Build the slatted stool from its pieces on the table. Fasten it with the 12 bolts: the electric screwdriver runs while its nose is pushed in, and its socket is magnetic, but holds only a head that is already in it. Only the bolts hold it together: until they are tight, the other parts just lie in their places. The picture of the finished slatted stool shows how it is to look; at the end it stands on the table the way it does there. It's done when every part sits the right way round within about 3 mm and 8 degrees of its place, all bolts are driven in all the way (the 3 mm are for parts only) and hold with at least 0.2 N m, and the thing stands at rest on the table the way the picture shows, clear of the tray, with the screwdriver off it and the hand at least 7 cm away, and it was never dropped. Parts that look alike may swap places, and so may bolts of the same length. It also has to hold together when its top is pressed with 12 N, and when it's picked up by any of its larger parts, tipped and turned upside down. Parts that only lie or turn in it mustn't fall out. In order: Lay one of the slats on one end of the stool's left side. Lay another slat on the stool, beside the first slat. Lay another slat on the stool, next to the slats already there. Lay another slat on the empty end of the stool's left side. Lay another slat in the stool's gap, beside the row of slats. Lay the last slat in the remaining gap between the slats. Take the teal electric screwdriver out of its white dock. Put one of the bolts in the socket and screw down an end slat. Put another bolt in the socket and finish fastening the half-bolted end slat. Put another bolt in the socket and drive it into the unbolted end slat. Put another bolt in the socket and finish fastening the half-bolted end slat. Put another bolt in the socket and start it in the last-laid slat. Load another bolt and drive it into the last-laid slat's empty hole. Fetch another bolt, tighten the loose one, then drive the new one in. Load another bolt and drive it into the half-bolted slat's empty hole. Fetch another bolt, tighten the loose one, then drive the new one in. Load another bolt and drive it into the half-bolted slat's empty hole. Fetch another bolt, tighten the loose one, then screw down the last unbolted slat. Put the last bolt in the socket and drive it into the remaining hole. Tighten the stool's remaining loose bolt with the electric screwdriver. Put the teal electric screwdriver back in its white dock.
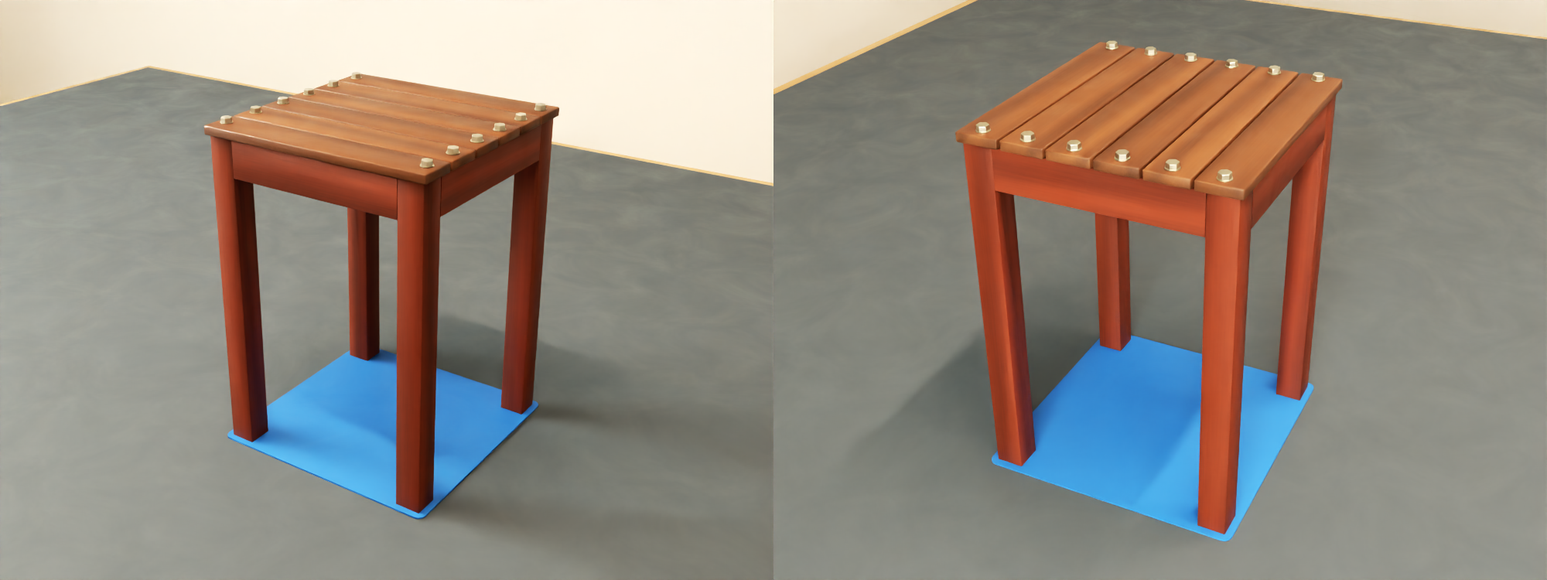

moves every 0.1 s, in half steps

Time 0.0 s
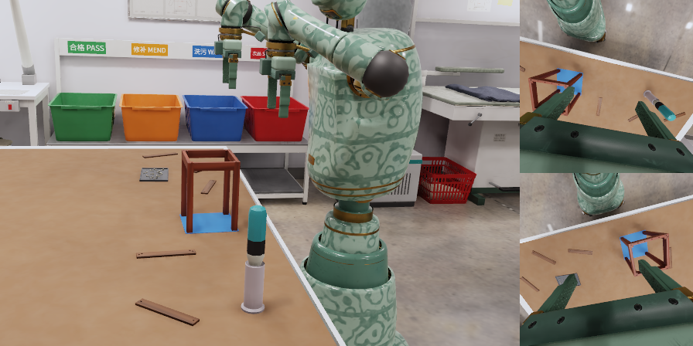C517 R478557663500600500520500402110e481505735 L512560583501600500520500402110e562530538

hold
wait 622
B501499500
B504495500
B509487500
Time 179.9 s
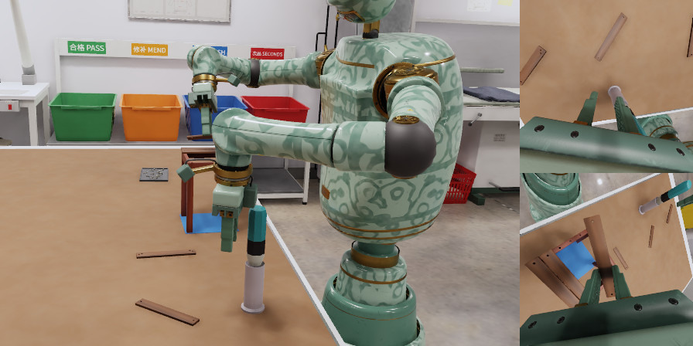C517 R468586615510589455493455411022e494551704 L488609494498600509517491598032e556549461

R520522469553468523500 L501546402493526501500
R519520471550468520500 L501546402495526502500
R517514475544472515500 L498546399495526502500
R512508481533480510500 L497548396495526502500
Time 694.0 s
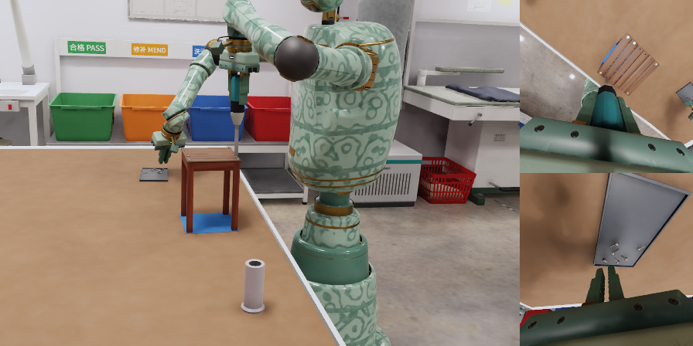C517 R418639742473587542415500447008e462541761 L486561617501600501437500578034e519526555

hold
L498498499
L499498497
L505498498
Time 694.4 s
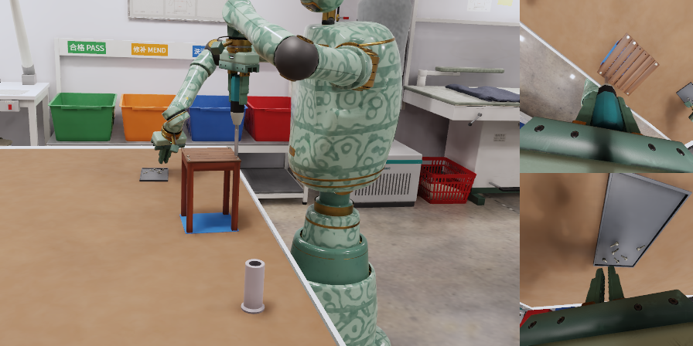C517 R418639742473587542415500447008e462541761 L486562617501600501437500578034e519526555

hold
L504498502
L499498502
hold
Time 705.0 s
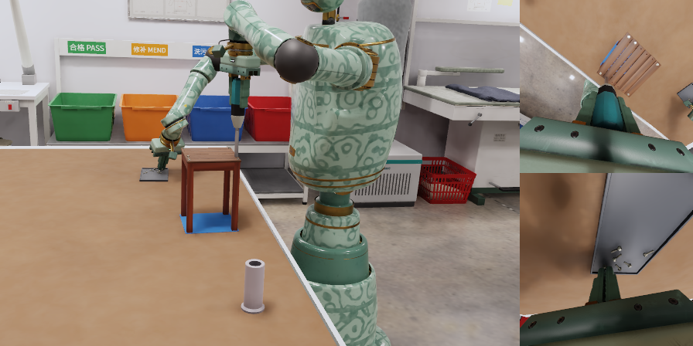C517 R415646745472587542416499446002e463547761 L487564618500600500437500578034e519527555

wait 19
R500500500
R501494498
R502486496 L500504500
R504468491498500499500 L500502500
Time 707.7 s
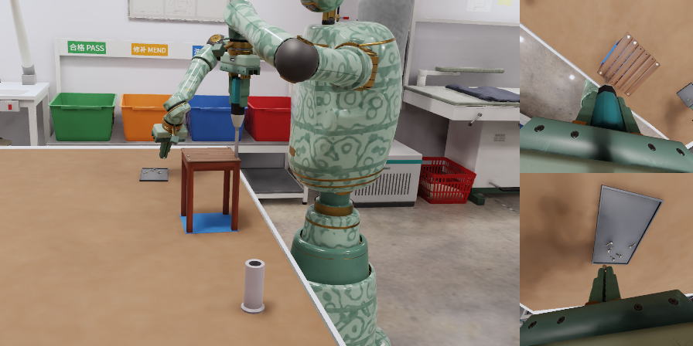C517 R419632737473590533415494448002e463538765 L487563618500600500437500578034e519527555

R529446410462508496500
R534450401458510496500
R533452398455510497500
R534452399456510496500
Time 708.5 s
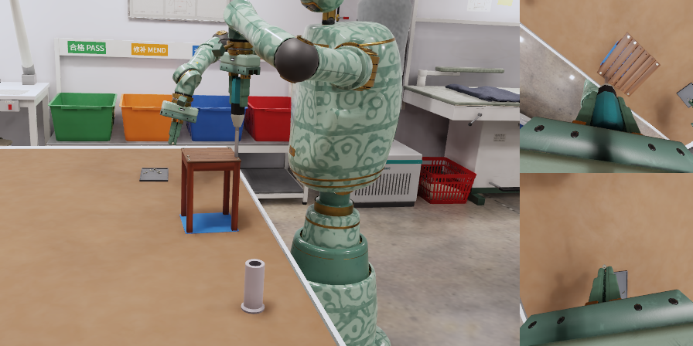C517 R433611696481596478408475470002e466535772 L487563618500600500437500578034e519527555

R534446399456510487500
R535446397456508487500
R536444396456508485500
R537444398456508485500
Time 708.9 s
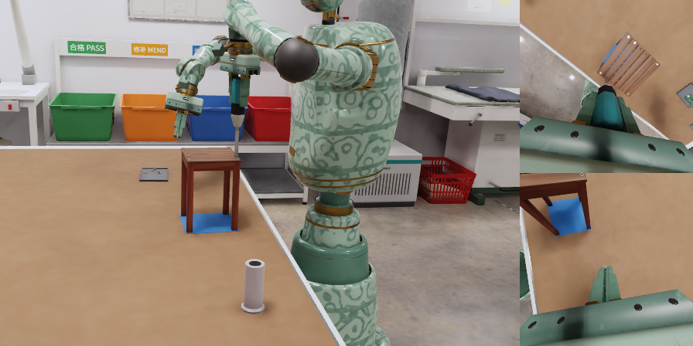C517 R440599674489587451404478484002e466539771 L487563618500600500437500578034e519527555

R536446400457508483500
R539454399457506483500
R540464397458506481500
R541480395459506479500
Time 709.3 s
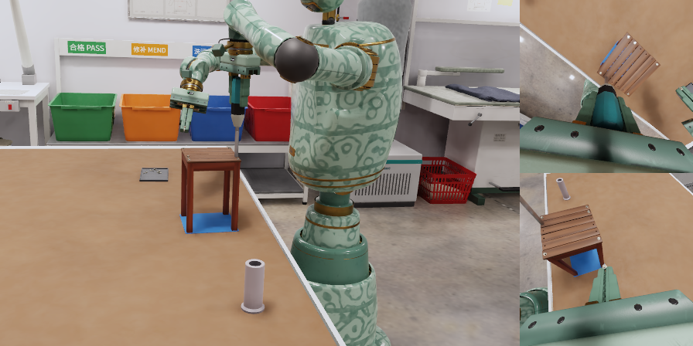C517 R448590654496570429401487493002e464546765 L487563618500600500437500578034e519527555

R541494395459504479500
R536508406463504481500
R530518424470502484500
R520524450480502491500
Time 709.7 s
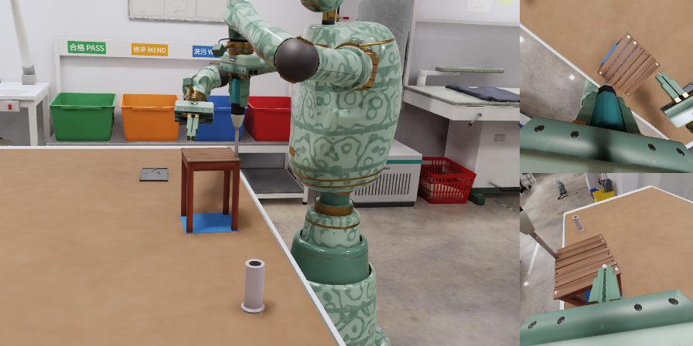C517 R455593636503552415400499496002e464560755 L487563618500600500437500578034e519527555

R510528472
R506524487
R502516496
R501506498
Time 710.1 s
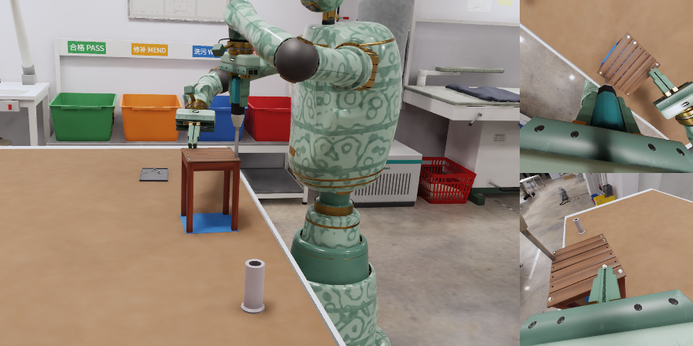C517 R456596633502550413400499497002e466565753 L487563618500600500437500578034e519527555

R500504500
Re498494499
hold
R500504500501500498500
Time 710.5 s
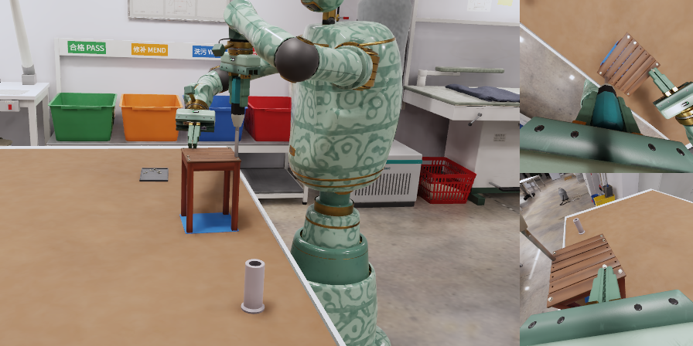C517 R456596633502550413400499497002e465564753 L487563618500600500437500578034e519527555

hold
hold
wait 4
L500500500
L500498500
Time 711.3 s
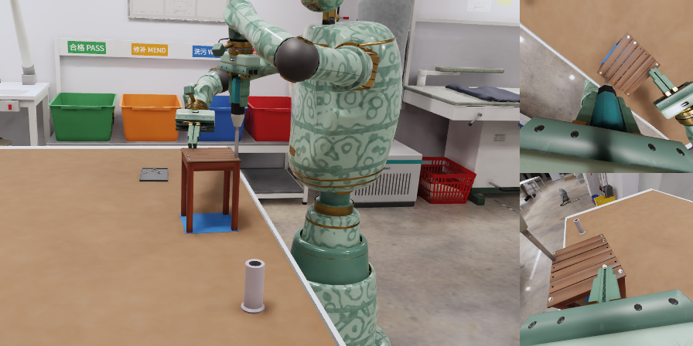C517 R456596633503549413400500497002e465564753 L487563618500600500437500578034e519527555

L503490499
L503480499
L495468498
L478466495
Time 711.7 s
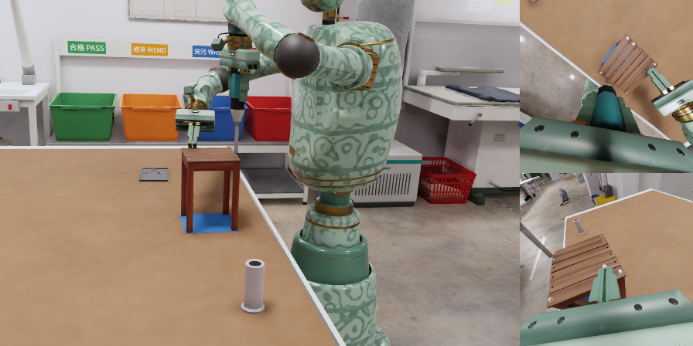C517 R456596633502549413400500497002e465564753 L486559617500600500437500578034e519525555

L458472492
L440480486
L429488481
L423490481
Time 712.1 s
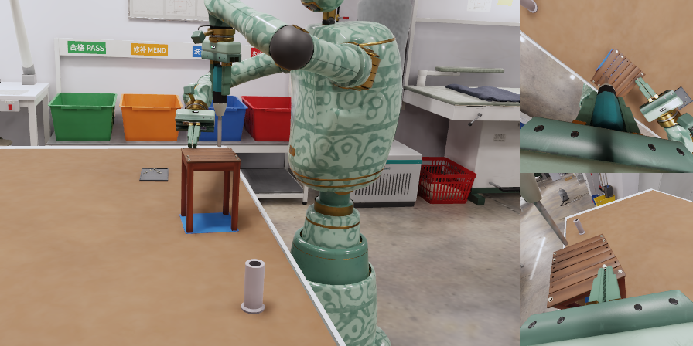C517 R456596633503549413400500497002e465564753 L473555614501600500437501578034e516521558

L424492483
L427490482
L437490485
L452492489
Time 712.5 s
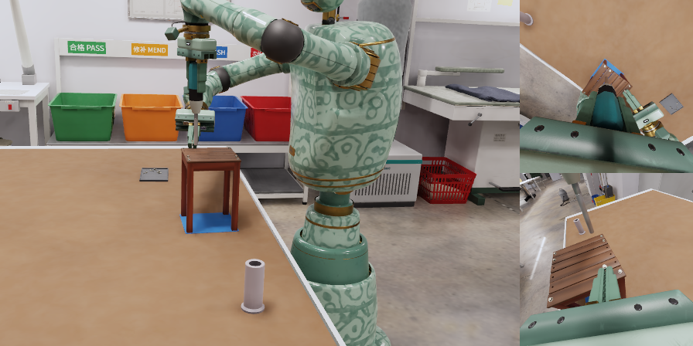C517 R456596633503549413400500497002e465564753 L459554611501600500437501578034e511518563

L472496494
L488498497
L498498499499500502500
hold
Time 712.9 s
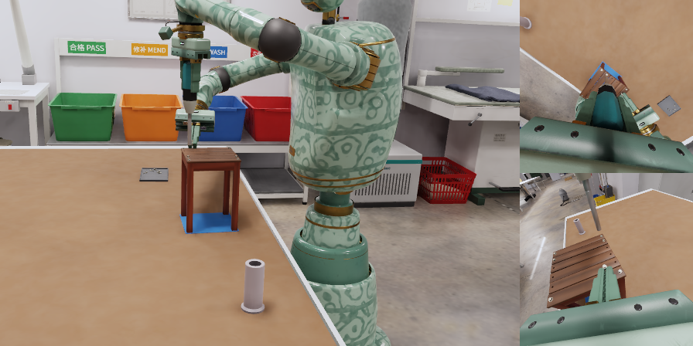C517 R456596633503549413400500497002e465564753 L456554610500600500437500578034e510518564

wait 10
L500496500
hold
hold
hold
L500504500
L500516500
L498526499
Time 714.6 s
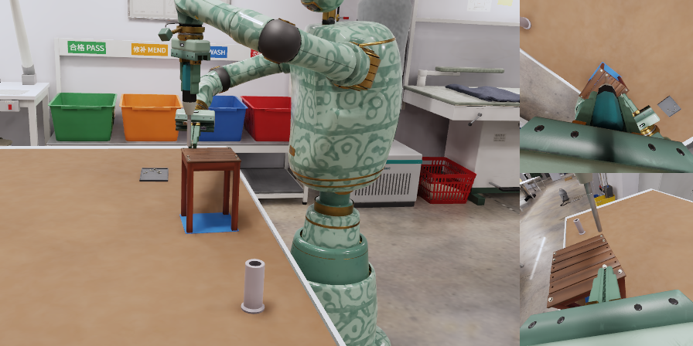C517 R456596633503549413400500497002e465564753 L456556610500600500437500578034e509519564

L498530499
L498524499
L501512498
hold
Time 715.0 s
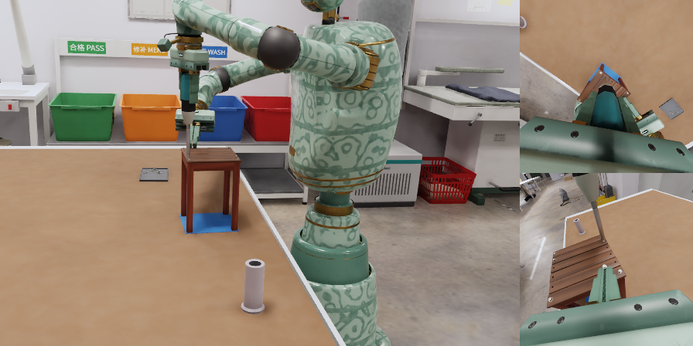C517 R456596633503549413400500497002e465564753 L455561610500600500437500578034e509522563

L502496501
hold
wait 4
L499498502
L499500502
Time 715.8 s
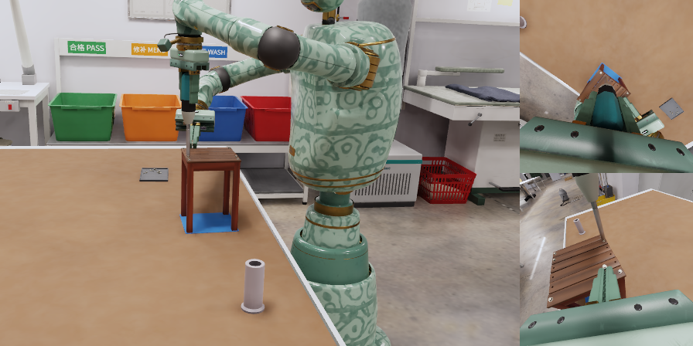C517 R456596633503549413400500497002e465564753 L455561610500600500437500578034e509522563

L501502503
L502504501
L500504500
L500506500
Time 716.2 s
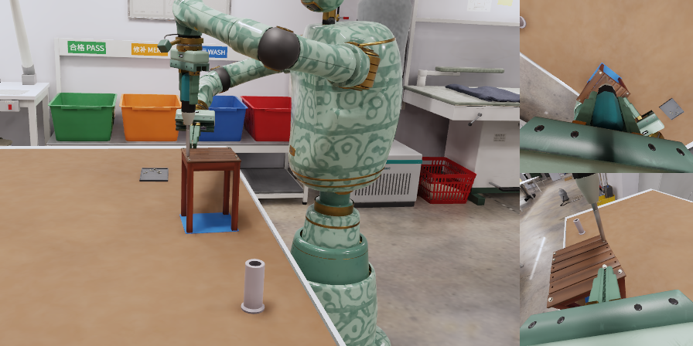C517 R456596633502549413400500497002e465564753 L455562610500600500437500578034e509522564

L500508500
L503508499
L501508498
L500504500
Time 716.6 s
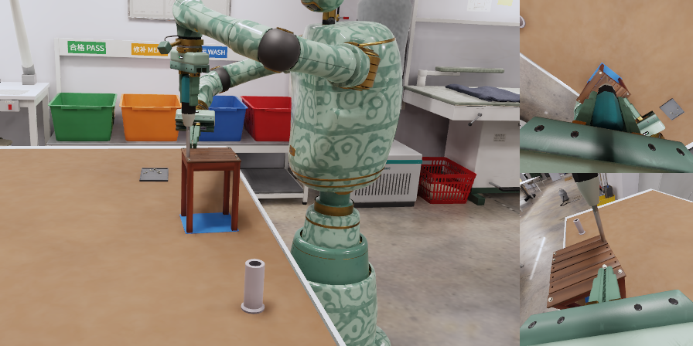C517 R456596633502549413400500497002e465564753 L455563610500600500437500578034e509523563

hold
L502504501
hold
L502504501
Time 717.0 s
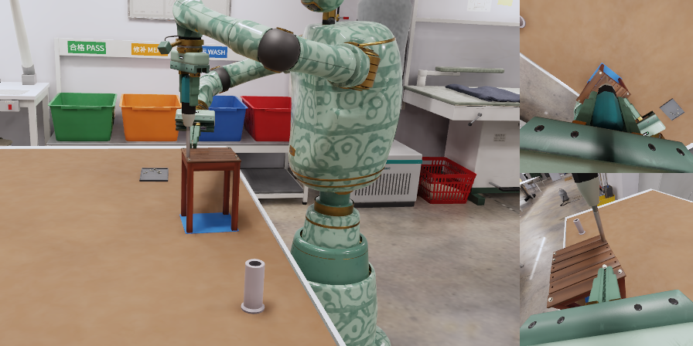C517 R456596633502549413400500497002e465564753 L455563610500600500437500578034e509523563

L501500503
L501496503
L502496501
hold
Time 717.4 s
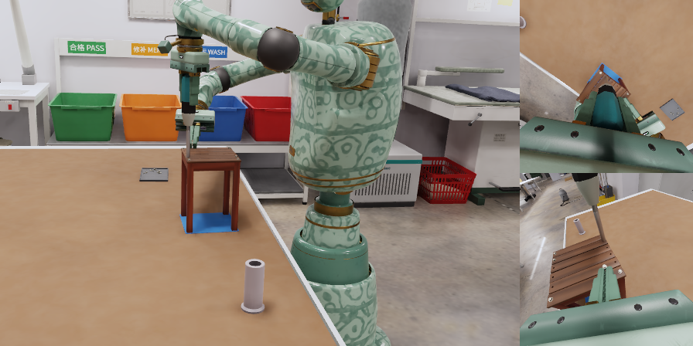C517 R456596633503549413400500497002e465564753 L455562610500600499437500578034e509523563

hold
hold
hold
hold
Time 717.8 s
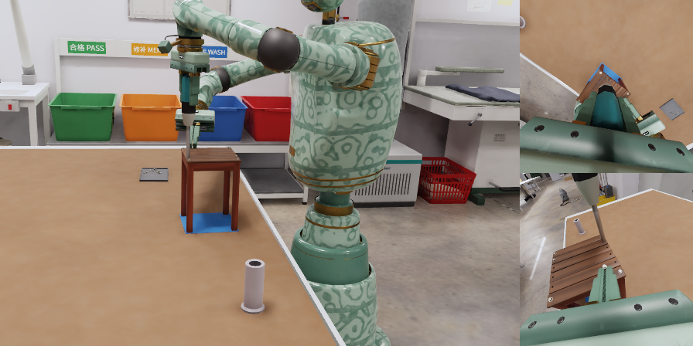C517 R456596633503549413400500497002e465564753 L455562610500600499437500578034e509523563

hold
hold
hold
L502502501
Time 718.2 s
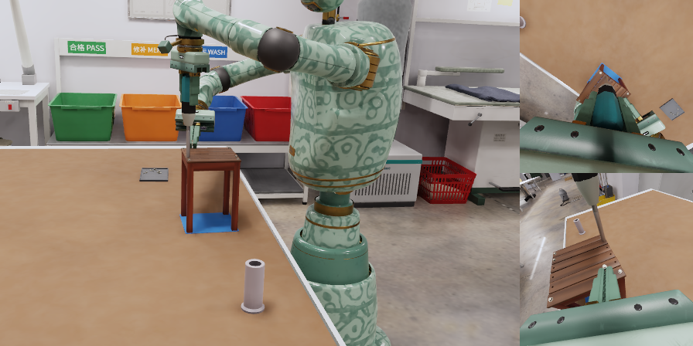C517 R456596633503549413400500497002e465564753 L455562610500600499437500578034e509523563

L500504500
L500508500
L500510500
L500510500
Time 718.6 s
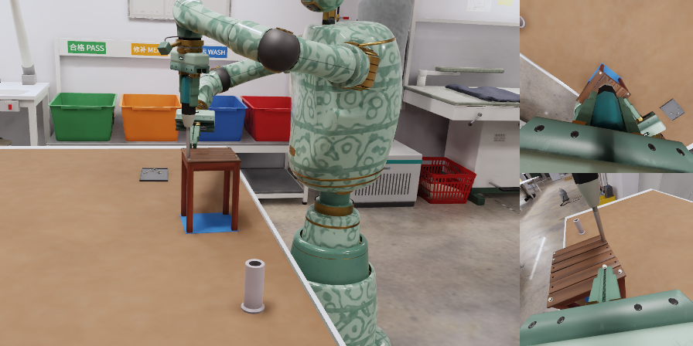C517 R456596633502549413400500497002e465564753 L455563610500600499437500578034e509523563

hold
hold
L501506503
hold
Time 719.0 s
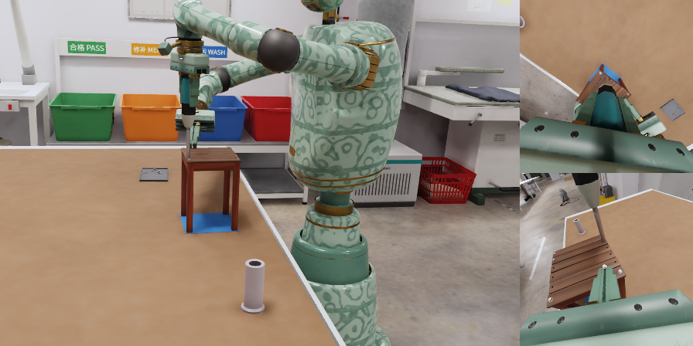C517 R456596633502549413400500497002e465564753 L455563610500600499437501578034e509523563

L502506501
hold
hold
hold
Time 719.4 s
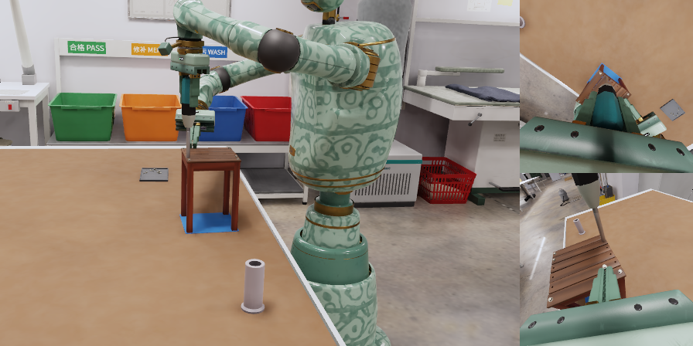C517 R456596633502549413400500497002e465564753 L455563610500600499437500578034e509523563

hold
hold
L499506502
L500508500
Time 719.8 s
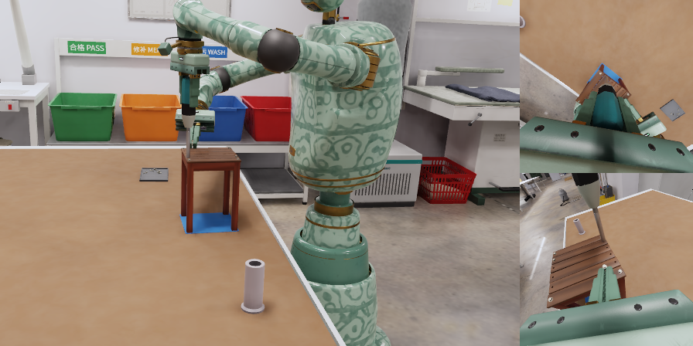C517 R456596633502549413400500497002e465564753 L455563610500600499437501578034e509523563

hold
hold
hold
hold
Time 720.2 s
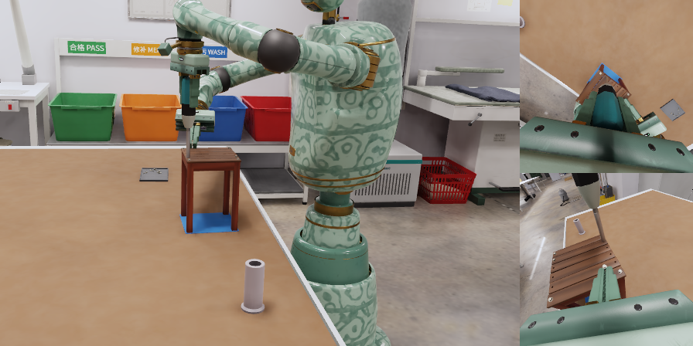C517 R456596633502549413400500497002e465564753 L455564610500600499437500578034e509523563

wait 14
L499502502
L501498503
L500488504
L499476508502506501500
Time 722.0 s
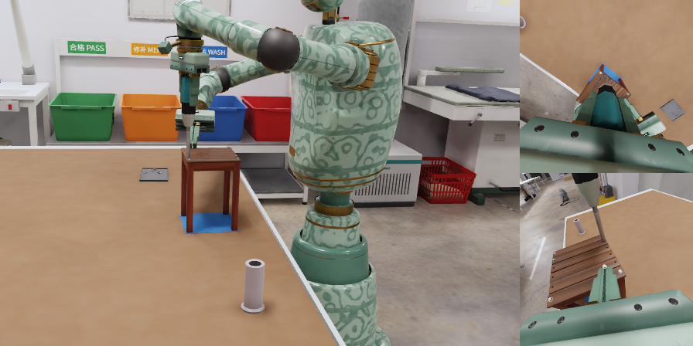C517 R456596633503549413400500497002e465564753 L455563610500600499437501578034e509523564

R500502500 L496468524503518499500
R500498500 L491462544502530501500
R501488503 L488468569500546500500
R499480508502498501500 L487472586500558500500
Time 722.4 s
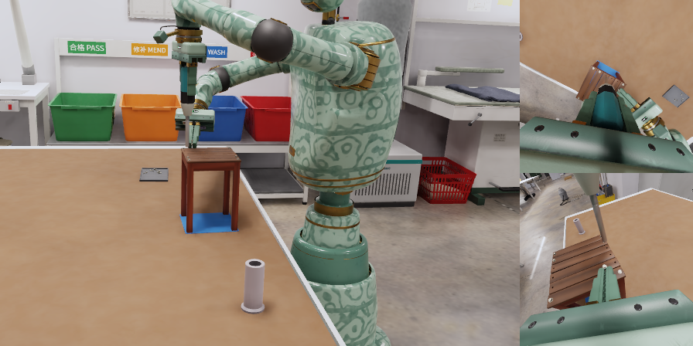C517 R456595633503550413400500497002e465564753 L454556619500600500455500589034e504518570

R493484525508492501500 L486476599500562500500
R485494544514488502500 L485478601501564503500
R477508560519484502500 L487480597501562503500
R474516567519480502500 L489480587502556501500
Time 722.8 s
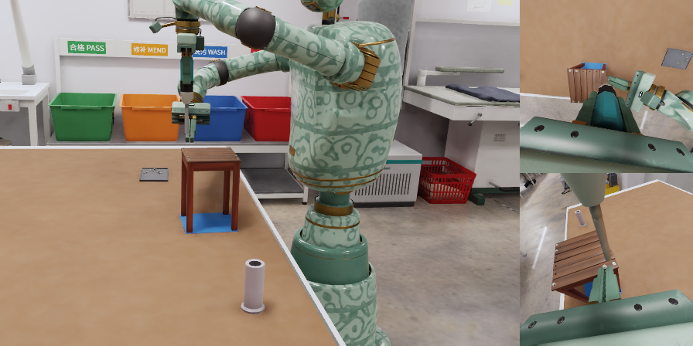C517 R453594641508557419401499490002e464558757 L451552640500600500499500600034e496512585

R479514556516482503500 L494484567502544501500
R486508540511488500500 L497490545500530500500
R495504520506494501500 L500494520500514500500
hold
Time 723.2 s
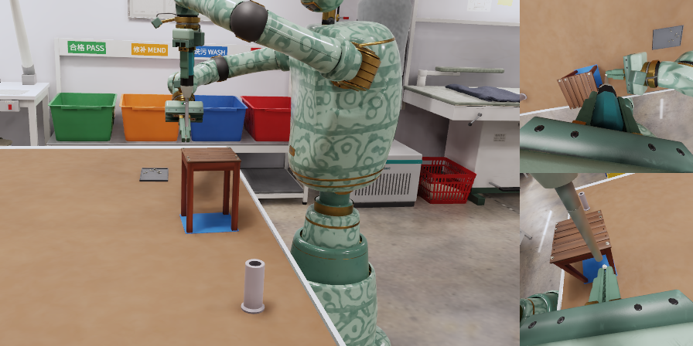C517 R449597650515564425402500480002e464555760 L449550650501600500522500597034e493510594

hold
hold
L502496501
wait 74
L502502501
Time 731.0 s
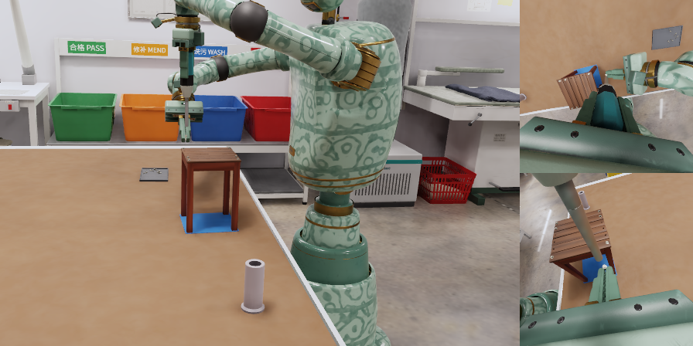C517 R449597650515564425402499480002e464555760 L449550650500600500522500598034e493510593

L502512501
L500522500
L498526499
L500522500e494524495
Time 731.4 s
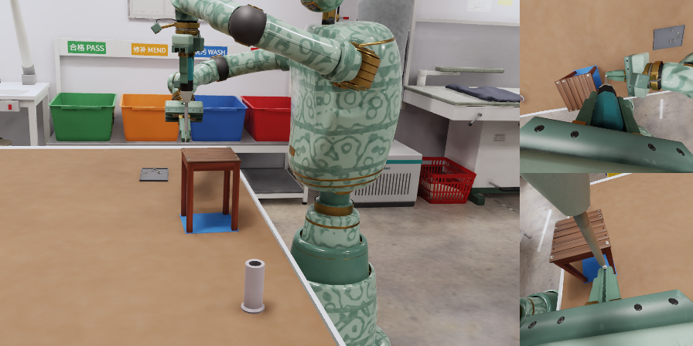C517 R449597650515564425402499480002e464555760 L449555650500600500522500598034e492512593

L500512500
L501504498
hold
hold
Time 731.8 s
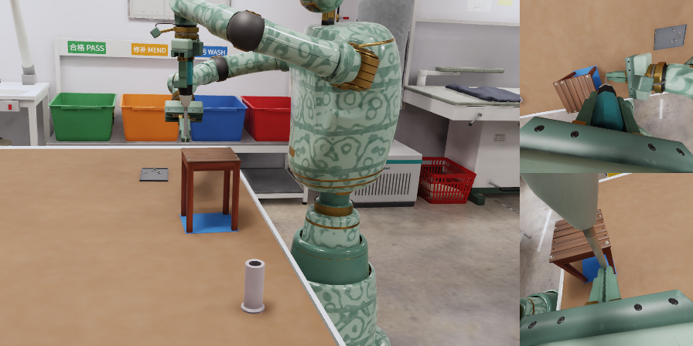C517 R449597650515564425402499480002e464555760 L449557650501600500522500598034e492515592

hold
R502498501 L502498501
hold
L502496501499502502500
hold
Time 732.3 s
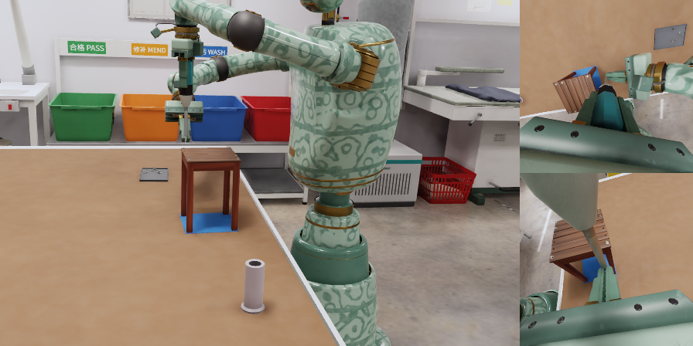C517 R449597650515564425402499480002e464555760 L449557650500600500523500597034e492515592

hold
L500498500
L500500500
hold
L503500499
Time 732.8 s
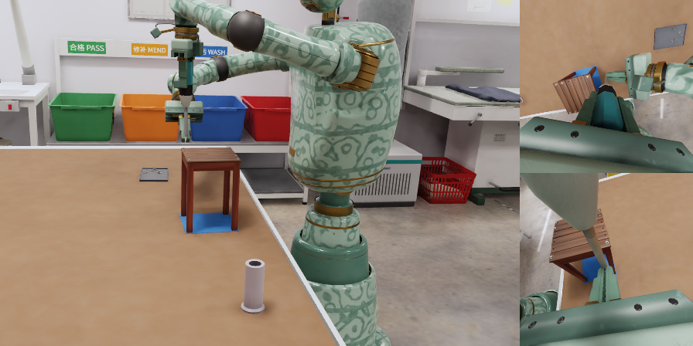C517 R449597650515564425402499480002e464555760 L449557650500600500523500597034e492515592

hold
L505498498
L504498500
L504498502
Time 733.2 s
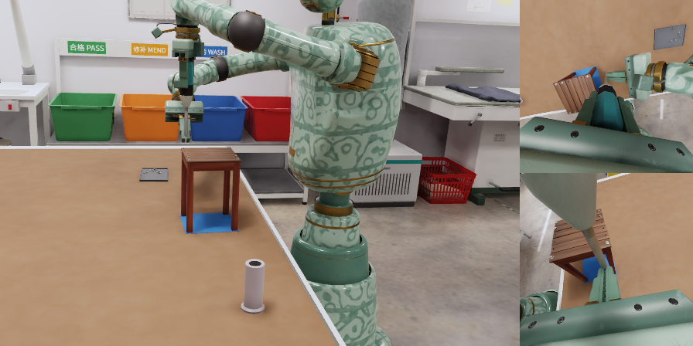C517 R449597650515564425402499480002e464555760 L449557650500600500523500597034e492515592

L503498503
L500498504
L498500504
L497500501
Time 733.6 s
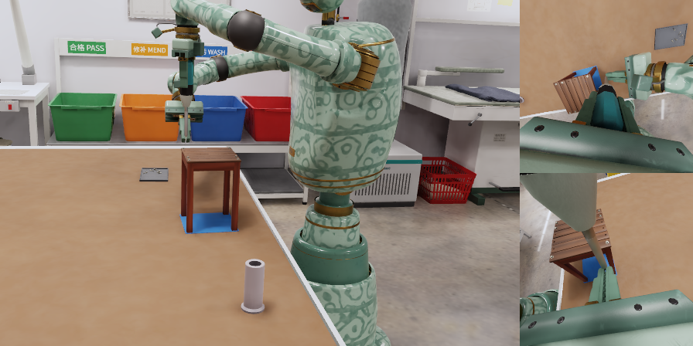C517 R449597651515565425402499480002e464555760 L449557650500600499523501597034e492515593

hold
L501498498502498501500
L503498499501480503500
L502500501499458502500
